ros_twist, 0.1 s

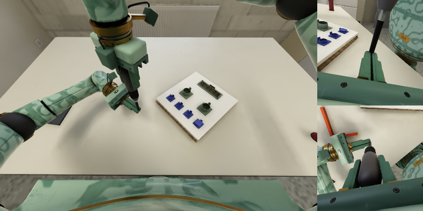R 401 80 271, 0 0 -100, -57 -82 0, 34. L 407 88 103, -56 -80 -18, -82 57 0, 2. Base. Head 0 58. Camera 174 0 508, 53 0 -85, 0 -100 0

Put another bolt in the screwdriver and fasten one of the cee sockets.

right_twist: {linear: {x: 0.000, y: 0.000, z: 0.000}, angular: {x: 0.00, y: 0.00, z: 0.00}}
right_gripper: {position: 0.000}
left_twist: {linear: {x: -0.001, y: 0.002, z: -0.005}, angular: {x: 0.00, y: 0.00, z: 0.00}}
left_gripper: {position: 0.022}
cmd_vel: {linear: {x: 0.000, y: 0.000}, angular: {z: 0.00}}
head: {pan: 0.00, tilt: 0.00}
